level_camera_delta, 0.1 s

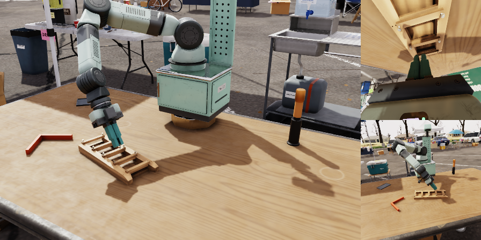R -209 522 1005, 39 83 -39, 75 -5 66, 6. Camera 616, 0 40 92, 100 0 0

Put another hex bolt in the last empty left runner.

R518507458493484493494
